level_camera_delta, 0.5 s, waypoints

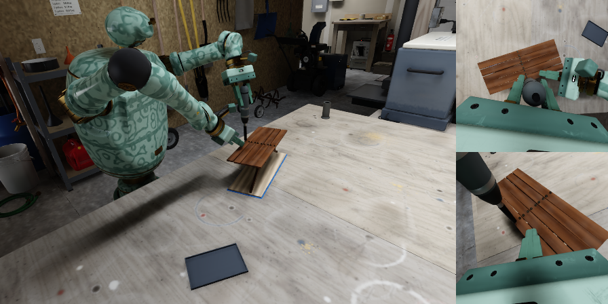R 17 452 883, 61 70 38, 53 0 -85, 0. L 43 314 936, 21 91 -34, -85 0 -53, 31. Base. Camera 601, -3 48 87, 100 6 0

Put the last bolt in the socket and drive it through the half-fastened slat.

R500500500500500500501 L500504500500500500469
